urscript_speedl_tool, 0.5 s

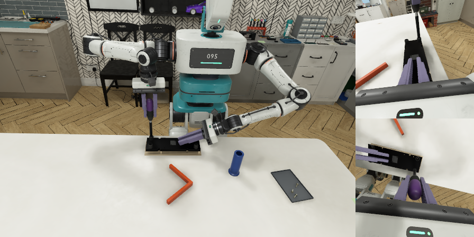R -103 533 774, 0 100 -1, -99 0 -12, 31. L 41 666 750, -91 42 -3, -3 1 100, 14. Base. Camera 718, 2 58 81, 100 -4 0

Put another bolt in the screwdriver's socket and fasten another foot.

speedl(in_tool([0.001, 0.000, 0.013, 0.00, 0.00, 0.00]), a=5) # right
rq_move(213) # right
speedl(in_tool([0.000, 0.000, 0.000, 0.00, 0.00, 0.00]), a=5) # left
rq_move(227) # left
set_base([0.000, 0.000, 0.000])
